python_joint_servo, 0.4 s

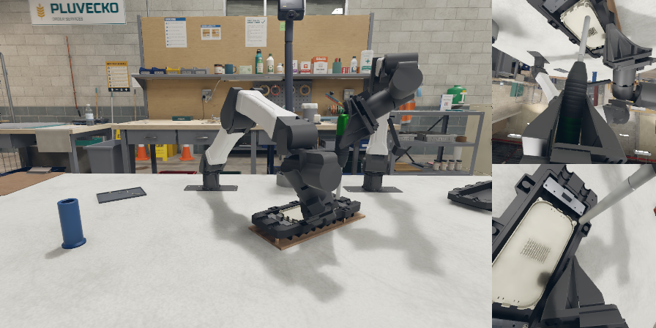R joints 31 51 59 65 53 42, 390 47 53, -24 55 -80, 23 83 51, 2. L joints 18 -1 96 66 34 -73, 327 89 208, -9 -85 -52, 99 -15 8, 35. Camera 1019 -143 312, -97 -3 -22, -3 100 0
right.servo_j([0.545, 0.881, 1.028, 1.128, 0.931, 0.741])
right.gripper.move(0.002)
left.servo_j([0.314, -0.014, 1.683, 1.147, 0.587, -1.279])
left.gripper.move(0.035)

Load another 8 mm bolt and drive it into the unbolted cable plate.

left.gripper.move(0.025)
